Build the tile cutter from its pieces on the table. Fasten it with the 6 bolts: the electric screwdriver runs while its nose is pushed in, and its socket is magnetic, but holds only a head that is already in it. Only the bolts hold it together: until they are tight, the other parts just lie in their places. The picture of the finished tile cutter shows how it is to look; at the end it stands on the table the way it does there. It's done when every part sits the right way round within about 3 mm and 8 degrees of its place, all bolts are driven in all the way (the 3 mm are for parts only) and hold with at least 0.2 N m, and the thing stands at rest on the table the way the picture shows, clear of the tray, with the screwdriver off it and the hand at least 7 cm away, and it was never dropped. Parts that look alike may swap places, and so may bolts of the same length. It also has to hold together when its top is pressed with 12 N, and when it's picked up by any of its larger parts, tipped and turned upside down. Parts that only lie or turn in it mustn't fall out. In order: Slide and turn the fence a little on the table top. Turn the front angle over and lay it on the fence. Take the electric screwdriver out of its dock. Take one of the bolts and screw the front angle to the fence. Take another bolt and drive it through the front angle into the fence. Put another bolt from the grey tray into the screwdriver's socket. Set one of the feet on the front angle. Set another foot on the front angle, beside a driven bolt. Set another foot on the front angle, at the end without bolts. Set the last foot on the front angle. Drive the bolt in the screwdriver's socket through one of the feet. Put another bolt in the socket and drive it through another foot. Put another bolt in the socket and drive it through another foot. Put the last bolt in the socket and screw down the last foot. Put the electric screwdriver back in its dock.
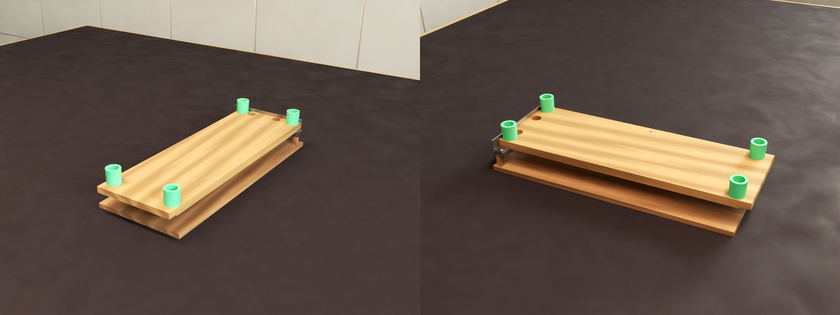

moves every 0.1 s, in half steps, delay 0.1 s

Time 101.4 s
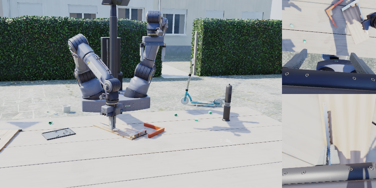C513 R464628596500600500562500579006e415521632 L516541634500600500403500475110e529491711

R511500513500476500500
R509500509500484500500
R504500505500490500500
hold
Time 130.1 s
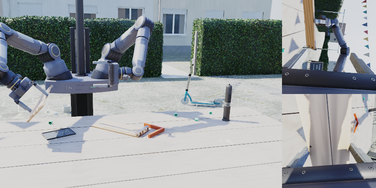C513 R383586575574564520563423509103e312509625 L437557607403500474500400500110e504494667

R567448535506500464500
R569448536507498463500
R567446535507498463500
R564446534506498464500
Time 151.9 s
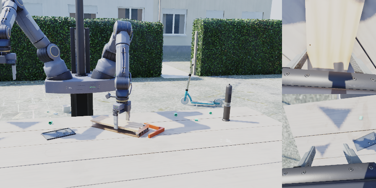C513 R328565598501600500597499524070e316468665 L475627605499600501549500587103e473500644

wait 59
L499502502500500500514
hold
hold
hold
L501492503
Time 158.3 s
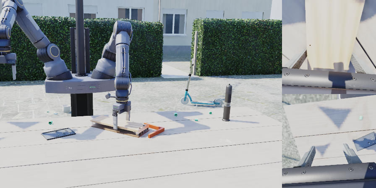C513 R328565597501600500597499524070e316468665 L475627605499600501549500587110e473501644

R501498503499500502500 L503476504
L503456504
L501438503e493456524
L501436503
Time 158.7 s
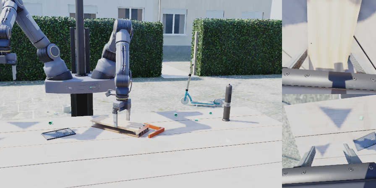C513 R328565597500600500597500524070e316468665 L475621605499600501549500587110e473494648

L501450503
L503472504
L501488503
hold
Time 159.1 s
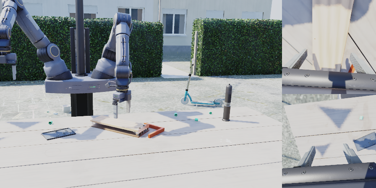C513 R328565598500600500597500524070e316468665 L476612605499600501549500587110e473489651

hold
hold
B500501500
B500509500
B500522501
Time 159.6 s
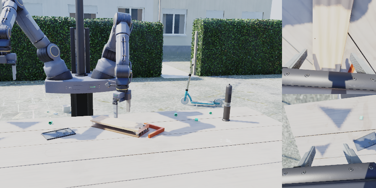C513 R328565598500600500597500524070e317468665 L476611605499600501549500587110e474489651

B500535501
B500547501
B499554501
B499559502
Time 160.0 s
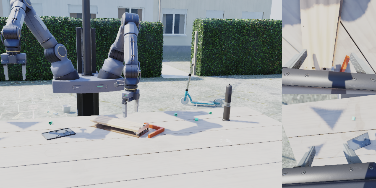C513 R346565602500600500597500524070e336468670 L493612610499600501549500587110e493489657

B500561502
B500558501
B500553501
B499545502
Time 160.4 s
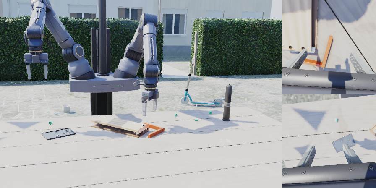C513 R371565608500600500597500525070e361468676 L519612617499600501549500587110e518489663

B499533501
B500520500
hold
hold
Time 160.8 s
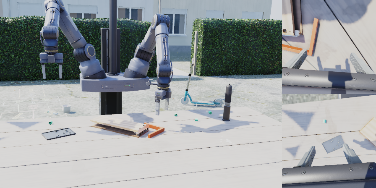C513 R384565611499600500597501525070e370468678 L531612620499600501549500587110e527489666

hold
hold
hold
hold
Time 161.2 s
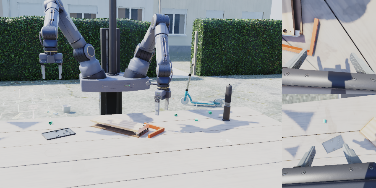C513 R383565611500600500597500525070e370468678 L530612620499600501549500587110e527489666

hold
hold
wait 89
R502502501500498500503 L503494502500498500500
R503506499500496500500 L509484505500494500500
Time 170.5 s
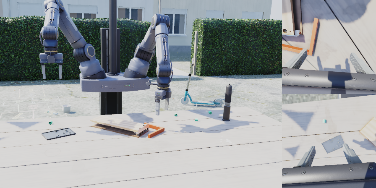C513 R383565611500600500597500525070e370468678 L531611620499600501548500588110e527489666

R507516495500494500492 L518468508500488500495
R513528489500488500500 L531446515500480500500
R519540483500482500479 L547432519500472500489
R522552478500478500500 L561432523500462500500
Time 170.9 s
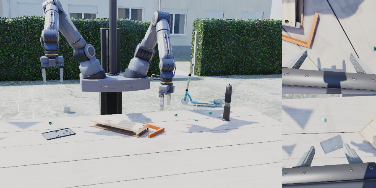C513 R386572608500600500594500534073e369471672 L537601622499600501535500594105e529482673

R524560474498476499470 L572442527500452500489
R525562473498476499500 L582452530500446500500
R526562471500476500461 L589460534500444500495
R525558473499476502500 L590462537500444500500e515490522
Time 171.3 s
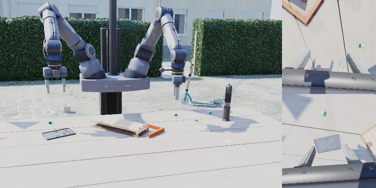C513 R391585601500600500586500550055e367480660 L555590628499600500496500600089e534477681

R525560473499474502469 L592462536501440498495
R522560473498474499500 L587464533500442500500
R522564473498474499489 L590464532500442500494
R521562475500476500500e501556453 L589464534500442500500
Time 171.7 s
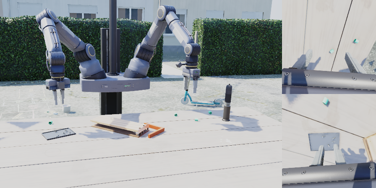C513 R395599595500600500575500566015e368491649 L575582635499600500453500588078e538475685

R522562473500476500500 L588462536501442498495
R521564475498474499500 L586462535501442498500
R523566476498474499500 L587462533500442500497
R523564476500476500500 L590466532500442500500
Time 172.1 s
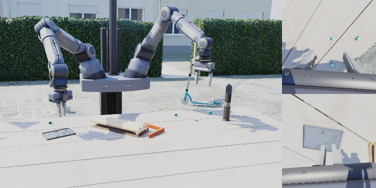C513 R400614589500600500561500580015e369504639 L594573641500600500419500559070e543476687

R520556477499478502500 L589468529500442500500
R518548480497480501500 L586466530500442500500
R513534485498484499500 L584466531498444499500e531534490
R508522491500490500500 L588470531499442497500
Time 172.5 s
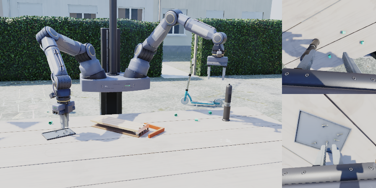C513 R404625584500600500548500588015e372514633 L614566647499600500402500519070e550482686

R505512496500494500500 L586488530501442498500
L573518530500450500500
L555536524498462499500
R499498502 L535530515498476499500
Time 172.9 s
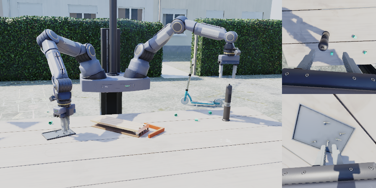C513 R405627583500600500546500589015e373515632 L630569653500600500402500481070e560493684

L518518508500486500500
L507506504
hold
hold
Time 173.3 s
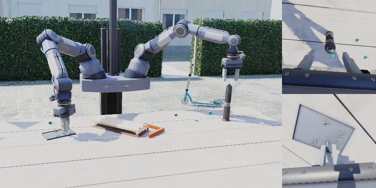C513 R405627583500600500546500589015e373515632 L633571653500600500403500475070e562497684

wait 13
L496502503500500500493
L496512503
L496526500498500499489
L496542500
